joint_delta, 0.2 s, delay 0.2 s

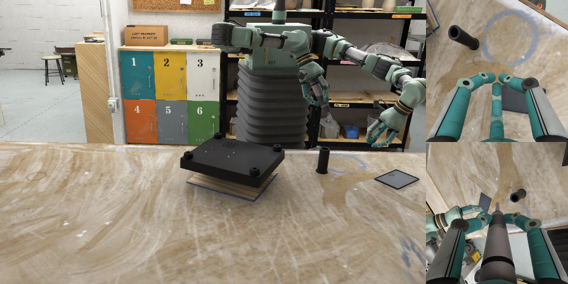R joints 101 21 -96 114 -129 75 62, 502 48 289, 38 38 -84, -86 -19 -47, 23, tips 0 -18 147, 17 10 146, -18 11 146. L joints 76 30 -76 48 -119 119 123, 577 238 142, -28 -36 -89, -82 57 2, 8, tips 0 12 146, 11 -6 146, -10 -6 147. Torso joints 389. Base. Camera 1737 -536 641, -92 12 -38, 13 99 1

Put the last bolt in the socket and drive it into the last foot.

R541644469493633518304501t502529482i461479464m540479467 L491526483517524433197501t500500500i500500500m499500500 T502 B500500500
